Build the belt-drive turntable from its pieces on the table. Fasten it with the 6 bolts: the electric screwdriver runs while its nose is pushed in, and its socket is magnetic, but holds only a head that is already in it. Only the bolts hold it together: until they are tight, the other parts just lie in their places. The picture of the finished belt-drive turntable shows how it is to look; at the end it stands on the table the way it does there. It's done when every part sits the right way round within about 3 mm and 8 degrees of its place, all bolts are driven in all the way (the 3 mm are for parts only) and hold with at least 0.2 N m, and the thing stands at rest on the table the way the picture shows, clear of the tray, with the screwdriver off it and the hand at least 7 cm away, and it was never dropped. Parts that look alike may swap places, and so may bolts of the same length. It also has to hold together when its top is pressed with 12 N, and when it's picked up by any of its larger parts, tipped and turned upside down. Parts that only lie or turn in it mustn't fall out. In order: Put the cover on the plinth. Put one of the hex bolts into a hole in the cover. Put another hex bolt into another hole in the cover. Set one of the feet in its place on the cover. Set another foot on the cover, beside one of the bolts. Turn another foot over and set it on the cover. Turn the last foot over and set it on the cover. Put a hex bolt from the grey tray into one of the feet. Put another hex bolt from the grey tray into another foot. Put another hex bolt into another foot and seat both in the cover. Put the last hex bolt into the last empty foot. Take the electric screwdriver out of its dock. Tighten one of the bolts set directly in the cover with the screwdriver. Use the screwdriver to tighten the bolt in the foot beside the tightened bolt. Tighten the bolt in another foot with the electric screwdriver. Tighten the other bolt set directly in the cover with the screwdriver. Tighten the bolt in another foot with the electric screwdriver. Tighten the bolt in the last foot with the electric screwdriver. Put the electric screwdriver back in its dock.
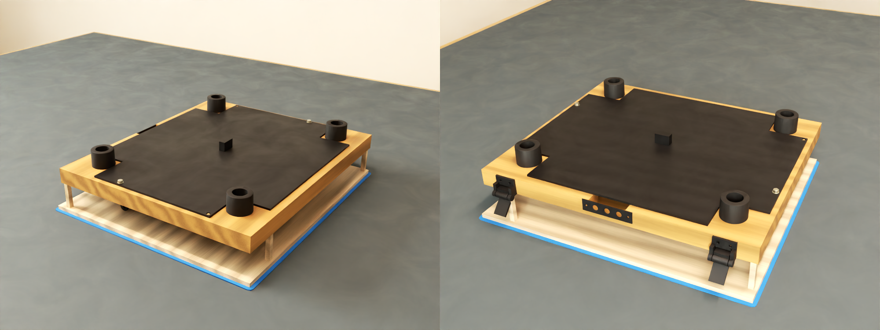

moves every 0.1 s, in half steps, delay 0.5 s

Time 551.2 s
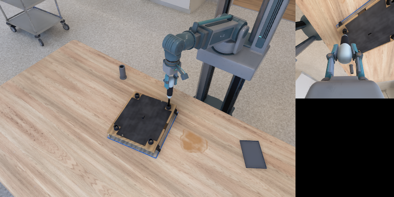C549 R520697447502600499417501444035e538647464

R500498500
hold
hold
hold
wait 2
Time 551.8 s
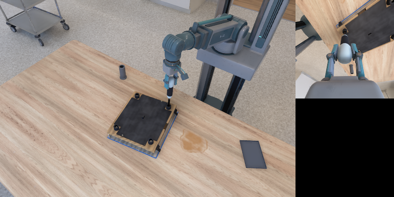C549 R520697447502600499417501444035e538647464

hold
hold
R500502500
R500506500
R500510500
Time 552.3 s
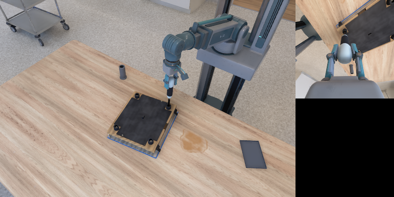C549 R520697447502600499417501444035e538647464

R500510500
hold
R500506500
hold
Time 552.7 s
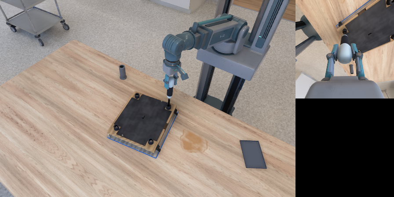C549 R520697447502600499417501444035e538647464

hold
R501506502
R501508502
hold
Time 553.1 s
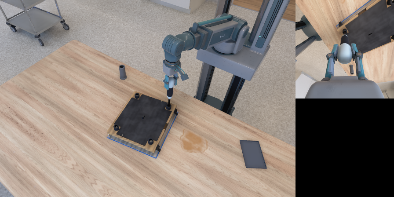C549 R521698447503600499417502444035e538648464

hold
hold
hold
hold
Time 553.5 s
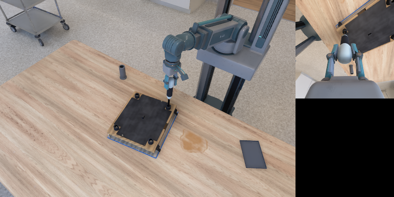C549 R520698447502600499417501444035e538648464

hold
hold
hold
hold
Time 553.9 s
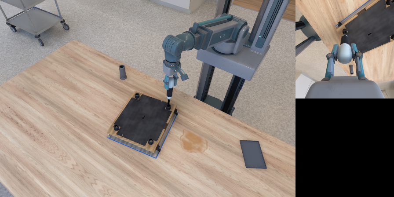C549 R520698447502600499417501444035e538648464

R500506500
hold
hold
hold
